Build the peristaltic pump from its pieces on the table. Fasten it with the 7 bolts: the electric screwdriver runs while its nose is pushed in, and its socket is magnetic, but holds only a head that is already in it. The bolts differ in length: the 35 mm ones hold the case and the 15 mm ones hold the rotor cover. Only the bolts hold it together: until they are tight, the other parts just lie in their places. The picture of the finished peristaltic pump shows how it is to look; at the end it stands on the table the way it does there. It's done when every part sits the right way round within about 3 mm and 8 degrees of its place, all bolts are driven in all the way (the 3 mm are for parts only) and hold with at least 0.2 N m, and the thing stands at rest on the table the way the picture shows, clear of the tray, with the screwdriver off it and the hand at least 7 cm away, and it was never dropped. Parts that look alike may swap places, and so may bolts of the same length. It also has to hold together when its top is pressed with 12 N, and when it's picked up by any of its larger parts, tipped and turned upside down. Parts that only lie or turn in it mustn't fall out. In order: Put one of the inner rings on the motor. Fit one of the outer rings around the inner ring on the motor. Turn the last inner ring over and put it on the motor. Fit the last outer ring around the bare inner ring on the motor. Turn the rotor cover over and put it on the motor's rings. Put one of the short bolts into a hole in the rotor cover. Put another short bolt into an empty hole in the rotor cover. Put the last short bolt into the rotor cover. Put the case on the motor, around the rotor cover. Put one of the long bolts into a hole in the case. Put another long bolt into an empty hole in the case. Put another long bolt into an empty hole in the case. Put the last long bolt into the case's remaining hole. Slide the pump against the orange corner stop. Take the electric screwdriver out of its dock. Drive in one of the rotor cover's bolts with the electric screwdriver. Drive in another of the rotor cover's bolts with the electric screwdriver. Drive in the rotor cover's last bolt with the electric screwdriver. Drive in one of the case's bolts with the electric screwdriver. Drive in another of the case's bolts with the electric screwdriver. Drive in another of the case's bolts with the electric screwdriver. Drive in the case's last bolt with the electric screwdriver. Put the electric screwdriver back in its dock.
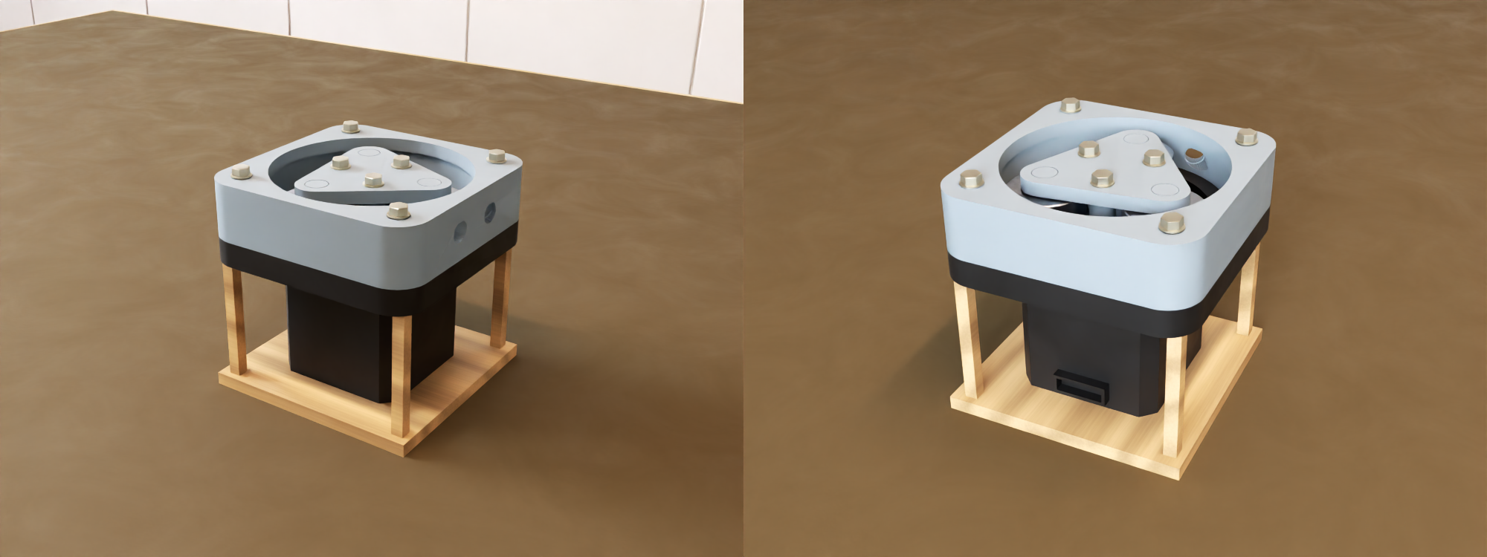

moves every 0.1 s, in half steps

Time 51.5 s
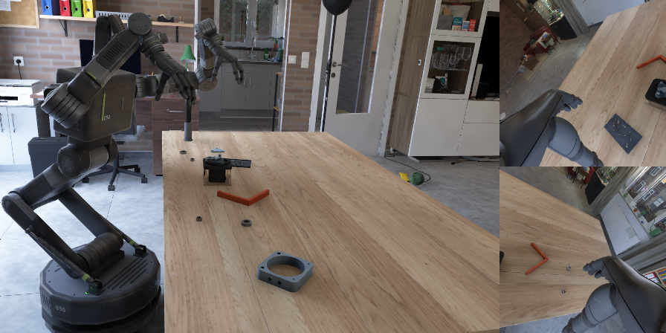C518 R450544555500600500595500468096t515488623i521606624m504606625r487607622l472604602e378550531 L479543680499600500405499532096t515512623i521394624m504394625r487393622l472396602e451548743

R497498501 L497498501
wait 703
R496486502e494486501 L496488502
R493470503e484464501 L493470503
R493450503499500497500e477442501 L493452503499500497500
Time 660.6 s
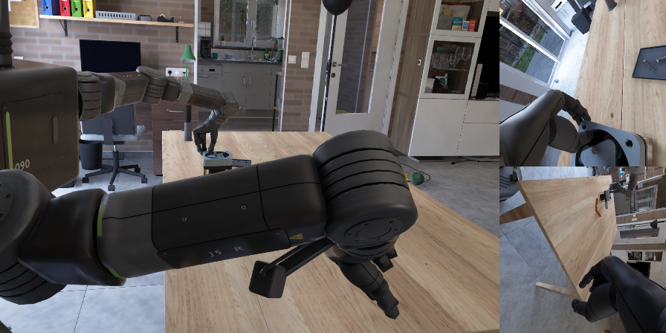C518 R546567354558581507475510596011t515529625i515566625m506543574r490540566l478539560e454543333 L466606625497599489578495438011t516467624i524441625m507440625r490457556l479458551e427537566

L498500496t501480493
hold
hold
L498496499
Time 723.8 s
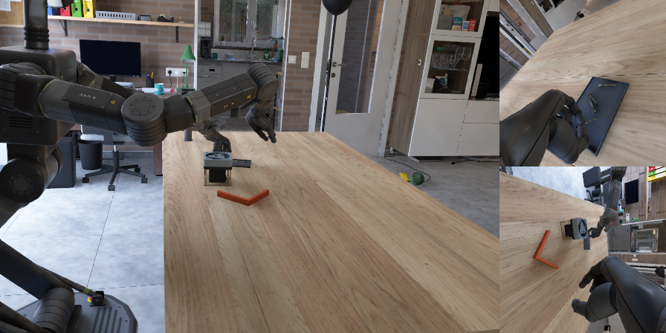C518 R519568547553581525446510583011t515529625i515566625m506543574r490540566l478539560e445546482 L479626673512599492439501421000t518460606i519446607m507455563r490457556l478458551e381567672

R461498592501512498500 L501424481511516491500
R458496592501512498500e502508526 L503414478515522489500
R456496591500512500500 L502410472519526486500
R457496590500512500500 L502408470522528486500e485468519
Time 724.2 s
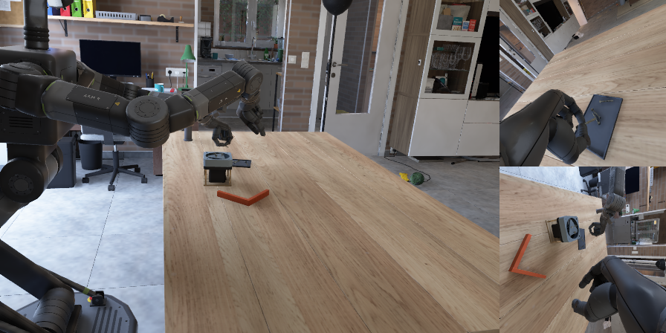C518 R512567566555581520453510588011t515529625i515566625m506543574r490540566l478539560e446548488 L480610669520598500428514432000t518460606i519446607m507455563r490457556l478458551e377562676

R460498589501510498500 L498414467522528486500
R465496583503510499500 L500418466522530486500
R472498568502508501500 L501426467522528486500
R479498551500506500500 L501428467523528484500
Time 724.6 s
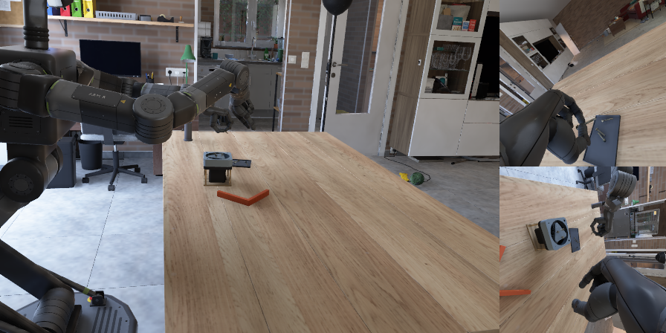C518 R506567582556581517459510591011t515529625i515566625m506543574r490540566l478539560e446548497 L481595664529595509420530449000t518460606i519446607m507455563r490457556l478458551e374557680

R486498531501504498500 L501432467522530486500
R489498516501504498500 L501436467522530486500
L501440467520530485500
L500444468521528483500e483480510
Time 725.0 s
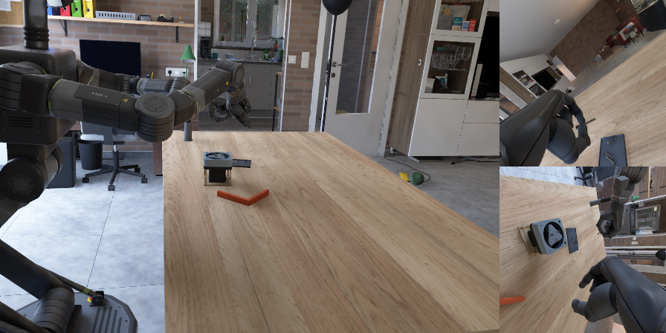C518 R503568589557581515462510592011t515529625i515566625m506543574r490540566l478539560e446548500 L482580657544588517415547475000t518460606i519446607m507455563r490457556l478458551e371554682

L499448470523528484500
L500452468523530484500
L498458467522530486500
L497460469522530486500
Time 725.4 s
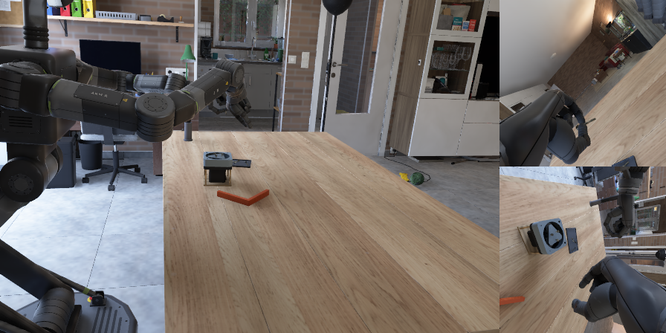C518 R503568589557581515462510592011t515529625i515566625m506543574r490540566l478539560e446548500 L483571652556581520418557498000t518460606i519446607m507455563r490457556l478458551e368551684

L499464470520528485500
L499468470520528485500
L499472470523530484500
L499474470523530484500
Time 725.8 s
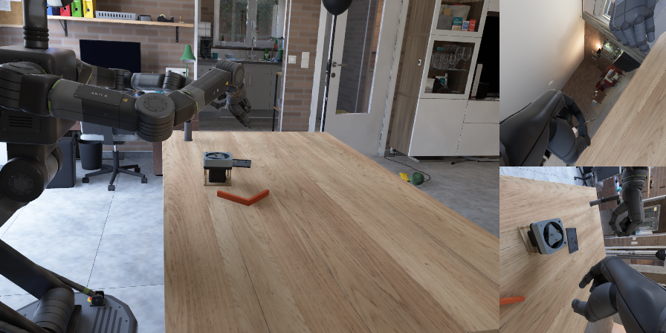C518 R504568589557581515462510592011t515529625i515566625m506543574r490540566l478539560e446548500 L483563646568571518427564523000t518460606i519446607m507455563r490457556l478458551e365549685

L499478470521530483500
L501482471520528485500t501496499
L501486471522528486500
L502490470522528486500
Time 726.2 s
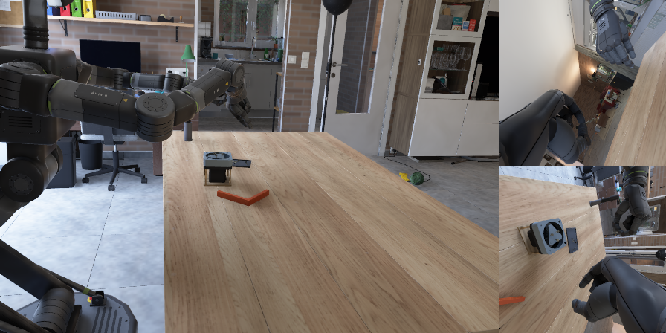C518 R504568589557581515462510592011t515529625i515566625m506543574r490540566l478539560e446548500 L484559640580559512444566550000t518460606i519446608m507455563r490457556l478458551e364548685

L502494470523530484500t501496498
L502498470523530484500i501505497
L501502471522530486500
L502504472522530486500
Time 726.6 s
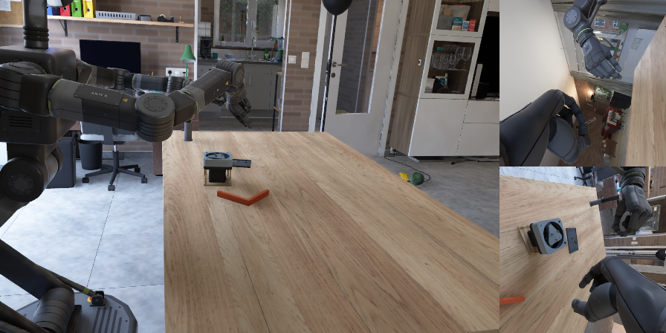C518 R504568589557581515462510592011t515529625i515566625m506543574r490540566l478539560e446548500 L485558633588548503464561571000t518460606i520446608m507455563r490457556l478458551e365548685

L502508472520528485500
L501514471523528484500
L501518471522530486500
L502518472522530486500
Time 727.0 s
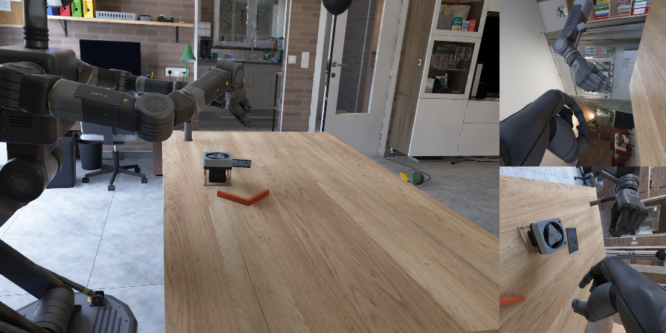C518 R504568589557581515462510592011t515529625i515566625m506543574r490540566l478539560e446548500 L485560628592539493484553583000t518460606i520446608m507455563r490457556l478458551e368550684

L503524471522530486500
L505528472522528486500
L505530472523530484500
L502534472522530486500
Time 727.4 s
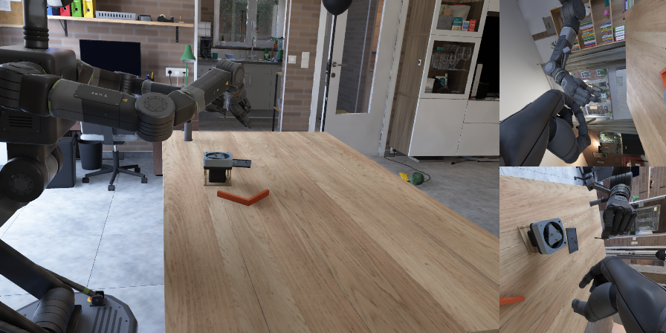C518 R504568589557581515462510592011t515529625i515566625m506543574r490540566l478539560e446548500 L487566621592530477511538592000t518460606i520446608m507455563r490457556l478458551e373553681

L502540472522528486500
L502544472522528486500
L504548473523530484500
L504552473522528486500
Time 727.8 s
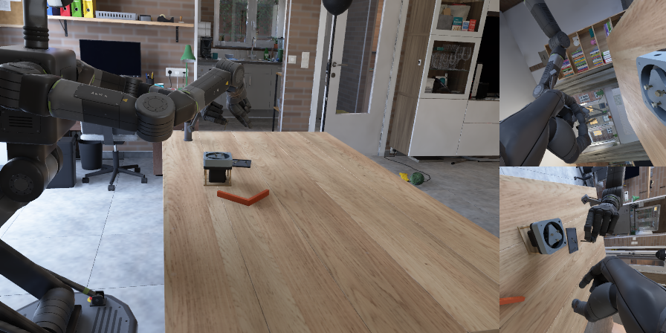C518 R504568589557581515462510592011t515529625i515566625m506543574r490540566l478539560e446548500 L487575615589524462534521592000t518460606i520446608m507455563r490457556l478458551e380556677

R498498499 L505556475521526488500
L508558474518524488500
L508556474514520490500
L509548477512514494500
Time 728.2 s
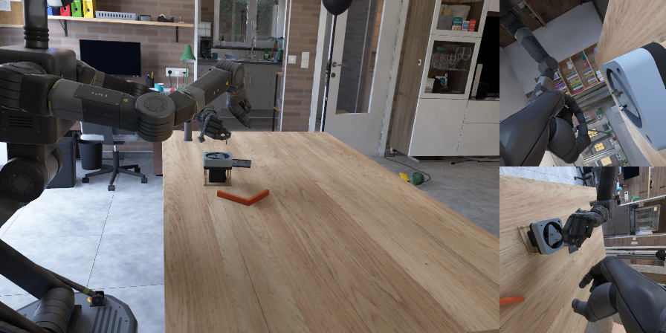C518 R504568589557581515462510592011t515529625i515566625m506543574r490540566l478539560e446548500 L489587610583522450550506586000t518460606i520446608m507455563r490457556l478458551e388561671

L510536482508508496500
L511524488
L507514493
L505508496
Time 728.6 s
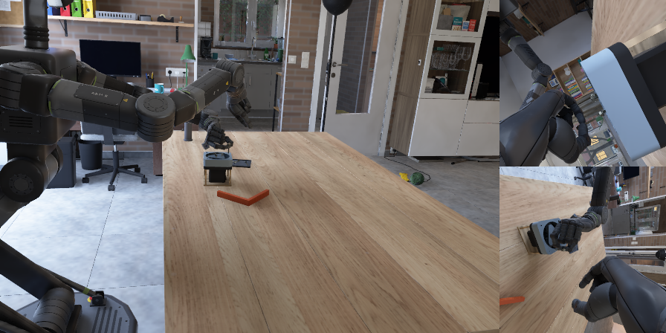C518 R504568589557581515462510592011t515529625i515566625m506543574r490540566l478539560e446548500 L491593607582522447554502584000t518460606i520446608m507455563r490457556l478458551e392563667

hold
L499498497
hold
L498496499501500498500
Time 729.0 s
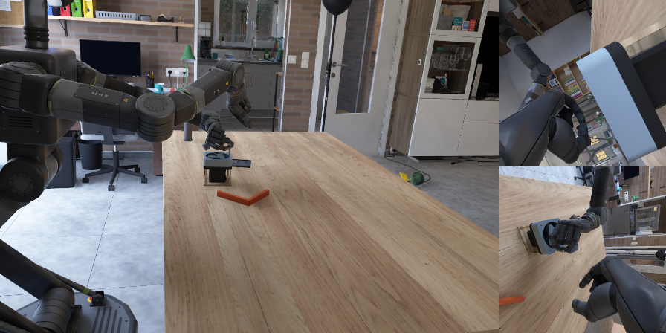C518 R504568589557581515462510592011t515529625i515566625m506543574r490540566l478539560e446548500 L491594607582522447554502584000t518460606i520446608m507455563r490457556l478458551e392564667

hold
hold
hold
hold
hold
hold
hold
hold
hold
L498498496
hold
hold
hold
hold
hold
hold
Lt501496498
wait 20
L499500497
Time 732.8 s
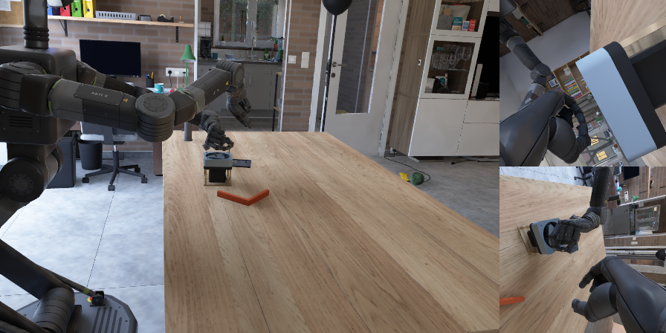C518 R504568589557581515462510592011t515529625i515566625m506543574r490540566l478539560e446548500 L491594607582522447554502584000t519460606i520446608m507455563r490457556l478458551e392564667

L499504497
L499508494
L500512493
L500510493
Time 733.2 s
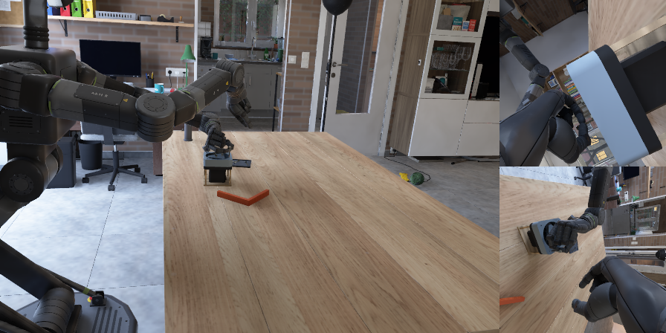C518 R504568589557581515462510592011t515529625i515566625m506543574r490540566l478539560e446548500 L491597606582522447554502584000t519460606i520446608m507455563r490457556l478458551e392565666

L499508494
hold
L498500499
hold
hold
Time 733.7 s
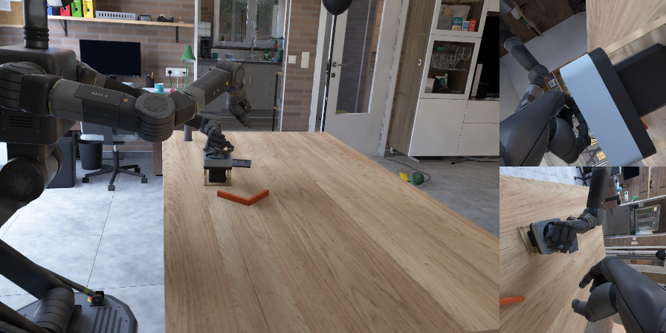C518 R504568589557581515462510592011t515529625i515566625m506543574r490540566l478539560e446548500 L491598606582522447554502584000t519460606i520446608m507455563r490457556l478458551e393565665

L499498497
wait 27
L498500499
hold
hold
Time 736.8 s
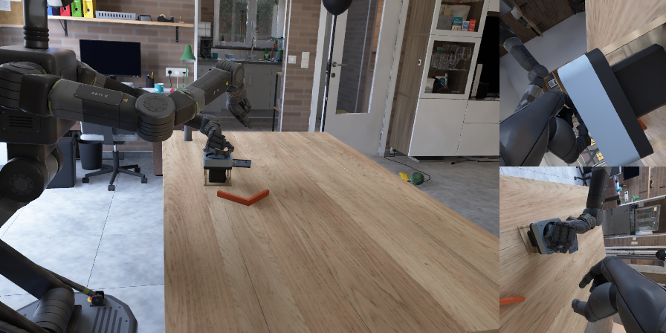C518 R504568589557581515462510592011t515529625i515566625m506543574r490540566l478539560e446548500 L492598606582522447554502584000t519460606i520446608m507455563r490457556l478458551e393566665

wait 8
L497500498
L497502498
hold
hold
hold
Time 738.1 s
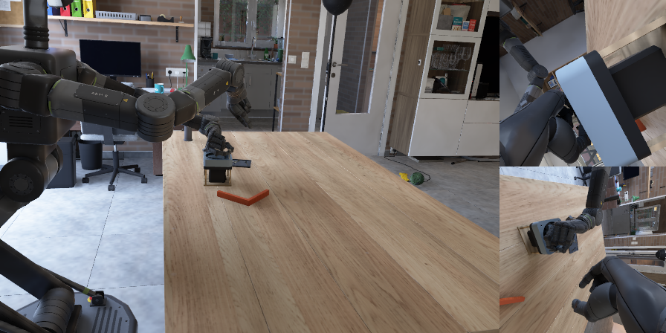C518 R504568589557581515462510592011t515529625i515566625m506543574r490540566l478539560e446548500 L491599606582522447554502584000t519460606i520447608m507455563r490457556l478458551e393566665

hold
hold
hold
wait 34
L499496497
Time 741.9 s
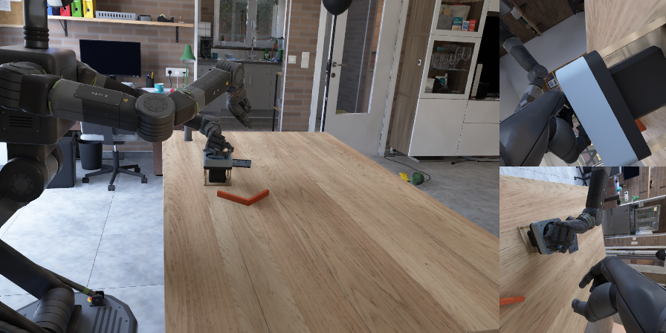C518 R504568589557581515462510592011t515529625i515566625m506543574r490540566l478539560e446548500 L491599606582522447554502584000t519460606i520447608m507455563r490457556l478458551e393566665

L499494497
hold
L498494499
L498494499
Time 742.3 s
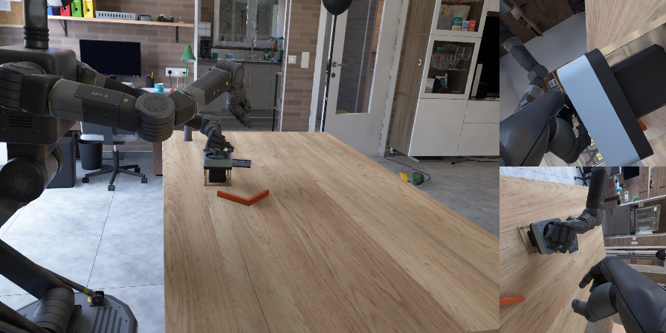C518 R504568589557581515462510592011t515529625i515566625m506543574r490540566l478539560e446548500 L491598606582522447554502584000t519459606i520447607m507455563r490457556l478458551e393566665

L498494499
hold
Lt501496498
hold
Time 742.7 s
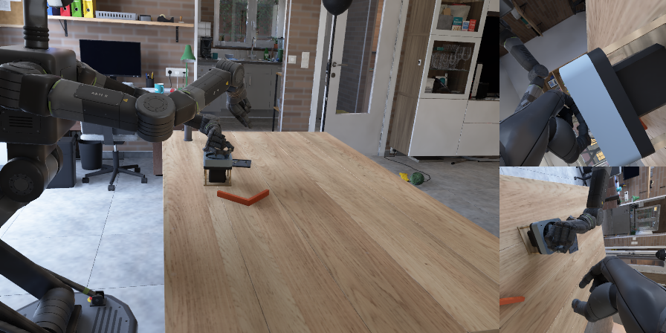C518 R504568589557581515462510592011t515529625i515566625m506543574r490540566l478539560e446548500 L491598606582522447554502584000t519459606i520447607m507455563r490457556l478458551e393565665

hold
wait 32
L498498499500500493500
L497498498500500486500
L497500498499502480500
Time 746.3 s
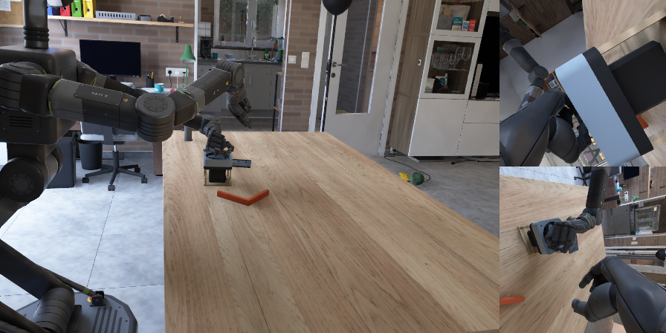C518 R504568589557581515462510592011t515529625i515566625m506543574r490540566l478539560e446548500 L491598606583518447554499584000t519459606i520447607m507455563r490457556l478458551e392567665

L497498498499502480500
L498498499499500487500
hold
L498496496501500498500
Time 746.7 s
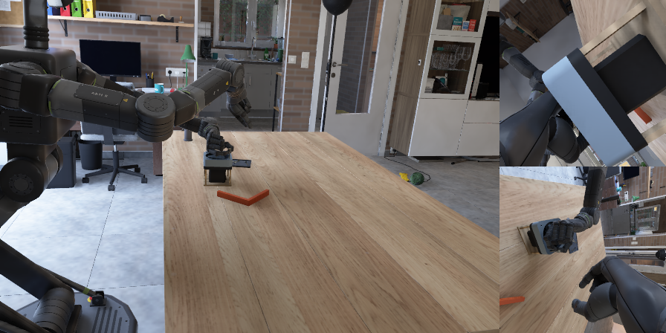C518 R504568589557581515462510592011t515529625i515566625m506543574r490540566l478539560e446548500 L491597606584509447554495584000t519459606i520447607m507455563r490457556l478458551e391569664

hold
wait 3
L498498499
L498500499
L498502499
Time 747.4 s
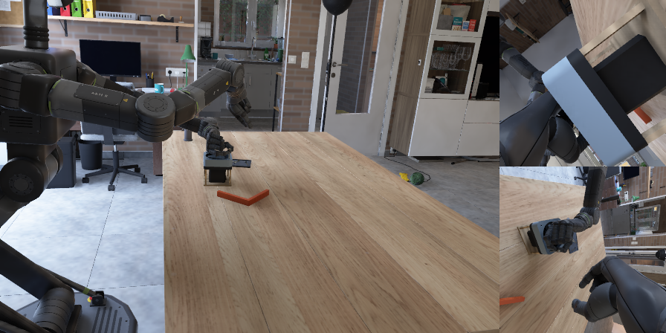C518 R504568589557581515462510592011t515529625i515566625m506543574r490540566l478539560e446548500 L491598606584509447554494584000t519459606i520447607m507455563r490457556l478458551e391569664

hold
hold
Lt500496498
hold
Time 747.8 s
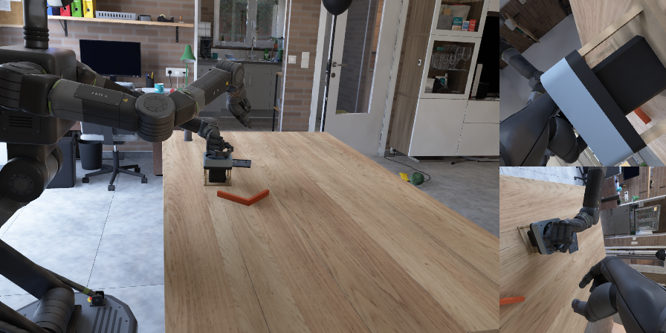C518 R504568589557581515462510592011t515529625i515566625m506543574r490540566l478539560e446548500 L491598606584509447554494584000t519459606i520447607m507455563r490457556l478458551e391569664

hold
hold
hold
hold
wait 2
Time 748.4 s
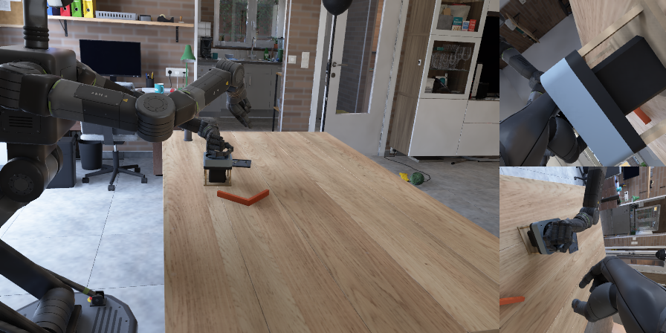C518 R504568589557581515462510592011t515529625i515566625m506543574r490540566l478539560e446548500 L491598606584509447554494584000t519459606i520447607m507455563r490457556l478458551e391569664

hold
hold
hold
hold
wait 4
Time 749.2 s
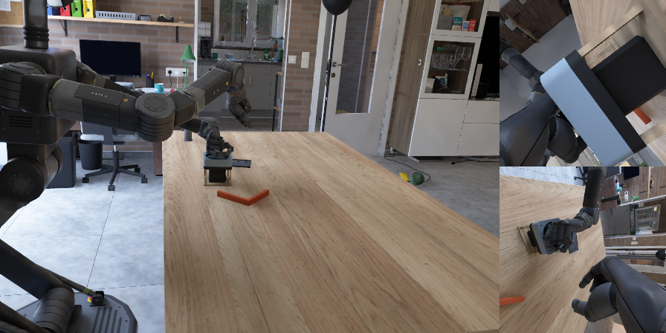C518 R504568589557581515462510592011t515529625i515566625m506543574r490540566l478539560e446548500 L491598606584509447554494584000t519459606i520447607m507455563r490457556l478458551e391569664

hold
hold
hold
hold
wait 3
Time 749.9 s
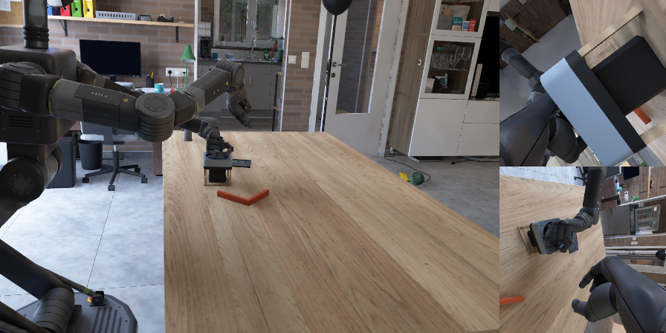C518 R504568589557581515462510592011t515529625i515566625m506543574r490540566l478539560e446548500 L491598606584509447554494584000t519459606i520447607m507455563r490457556l478458551e391569664

hold
hold
hold
hold
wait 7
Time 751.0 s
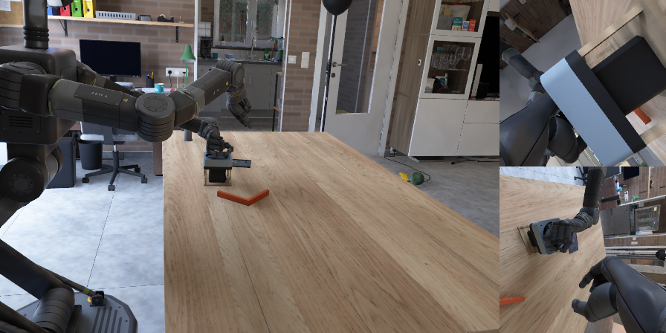C518 R504568589557581515462510592011t515529625i515566625m506543574r490540566l478539560e446548500 L491598606584509447554494584000t519459606i520447607m507455563r490457556l478458551e391569664

hold
hold
hold
hold
L497500498
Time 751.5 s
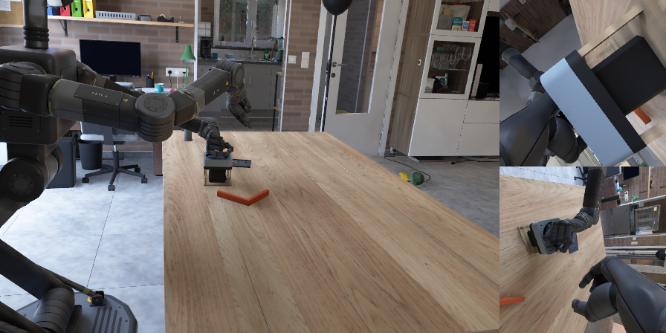C518 R504568589557581515462510592011t515529625i515566625m506543574r490540566l478539560e446548500 L491598606584509447554494584000t519459606i520447607m507455563r490457556l478458551e391569664

hold
hold
L499498497t500496498
hold
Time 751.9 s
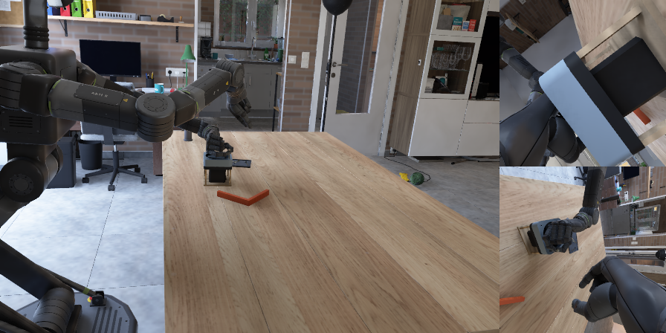C518 R504568589557581515462510592011t515529625i515566625m506543574r490540566l478539560e446548500 L491598606584509447554494584000t519459606i520447607m507455563r490457556l478458551e391569664

hold
hold
hold
hold
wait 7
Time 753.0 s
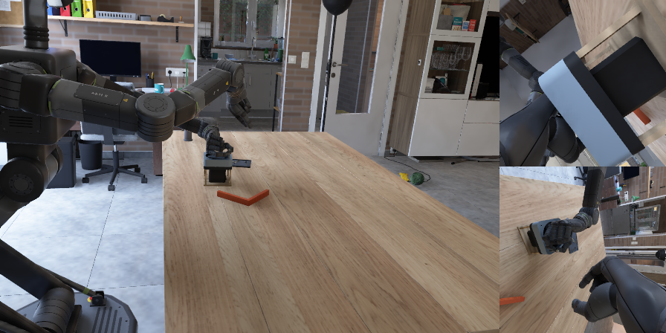C518 R504568589557581515462510592011t515529625i515566625m506543574r490540566l478539560e446548500 L491598606584509447554494584000t519459606i520447607m507455563r490457556l478458551e391569664

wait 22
L498496499
L498494499
L499492497
L499492497
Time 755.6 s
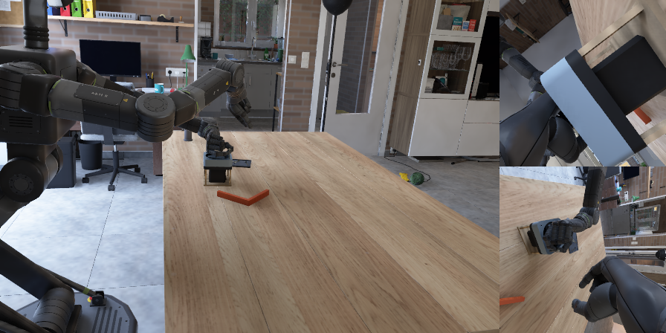C518 R504568589557581515462510592011t515529625i515566625m506543574r490540566l478539560e446548500 L491598606584509447554494584000t519459606i520447607m507455563r490457556l478458551e391569664

L498492499
hold
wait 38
L498498496
L499498494
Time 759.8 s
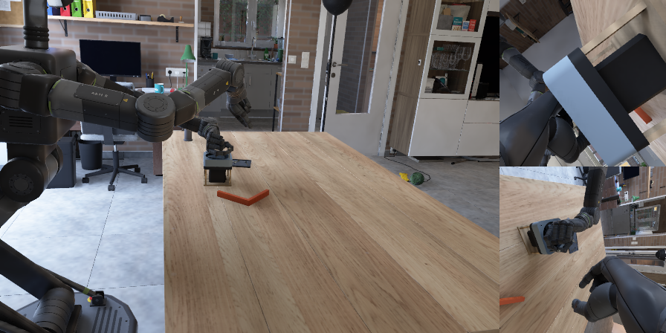C518 R504568589557581515462510592011t515529625i515566625m506543574r490540566l478539560e446548500 L491597606584509447554494584000t519459606i520447607m507455563r490457556l478458551e391569664

L501500496
hold
hold
hold
hold
L498498496
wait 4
L498498499
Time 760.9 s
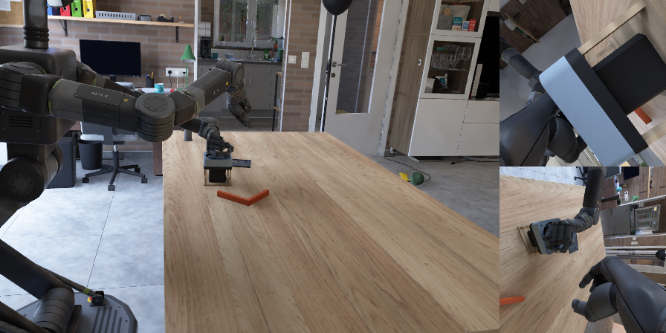C518 R504568589557581515462510592011t515529625i515566625m506543574r490540566l478539560e446548500 L491598606584509447554494584000t519459606i520447607m507455563r490457556l478458551e391569664

L498502499
hold
L497502498
hold
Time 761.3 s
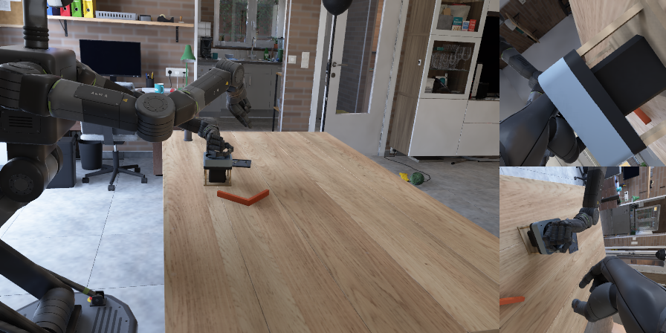C518 R504568589557581515462510592011t515529625i515566625m506543574r490540566l478539560e446548500 L491598606584509447554494584000t518459606i520447607m507455563r490457556l478458551e391569664

hold
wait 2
L499498497
hold
hold
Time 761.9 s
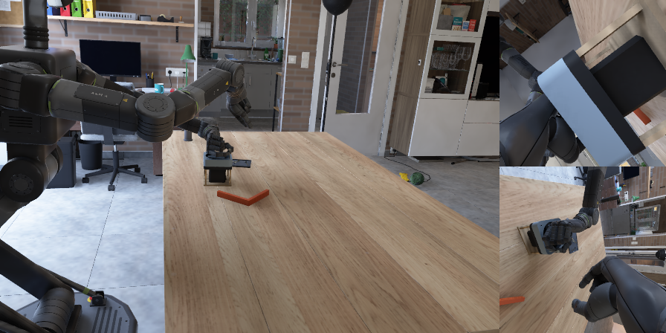C518 R504568589557581515462510592011t515529625i515566625m506543574r490540566l478539560e446548500 L491598606584509447554494584000t518459606i520447607m507455563r490457556l478458551e391569664

hold
hold
hold
Lt502496498
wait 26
Lt500495498
L498496496
